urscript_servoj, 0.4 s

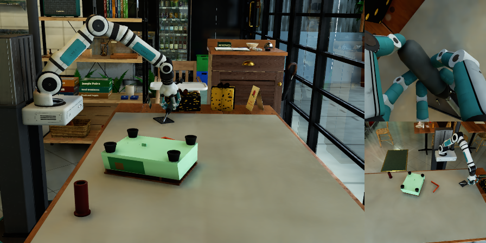R joints -22 35 90 23 44 107, 631 303 64, 9 33 -94, -18 -92 -34, 58, tips 0 -55 145, 21 -3 145, 19 21 144, -21 18 143, -20 -4 145. Torso joints 534. Base. Camera 712 -1854 573, -1 96 -27, 100 1 2
servoj([-0.3779, 0.6185, 1.5739, 0.4099, 0.7705, 1.8732])
rq_move(161)
set_thumb([0.000, -0.055, 0.145])
set_index([0.021, -0.003, 0.145])
set_middle([0.019, 0.021, 0.144])
set_ring([-0.021, 0.018, 0.143])
set_little([-0.020, -0.004, 0.145])
set_torso([0.534])
set_base([0.000, 0.000, 0.0000])

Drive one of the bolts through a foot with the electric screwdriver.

servoj([-0.3901, 0.5946, 1.6194, 0.3397, 0.6585, 2.0141])
rq_move(185)
set_thumb([0.000, -0.023, 0.136])
set_index([-0.024, -0.010, 0.110])
set_middle([-0.018, 0.009, 0.123])
set_ring([0.016, 0.012, 0.126])
set_little([0.024, -0.018, 0.110])
